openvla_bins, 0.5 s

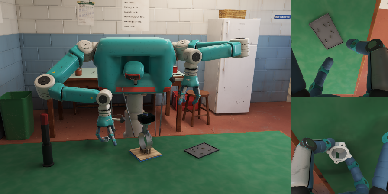R -197 207 1292, -1 96 27, -81 15 -57, 23, tips 0 -19 123, 92 0 112, 0 18 123, -89 0 114. L 207 20 1239, -2 96 28, -82 -18 55, 35, tips 0 24 123, 96 0 109, 0 -24 123, -94 0 111. Base. Camera 587, 1 -96 -27

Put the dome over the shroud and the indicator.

134 108 107 148 160 82 17 128 128 128 128 128 128 128 128 128 128 128 128 89 112 108 150 66 133 70 128 128 128 128 128 128 128 128 128 128 128 128 128 128 128
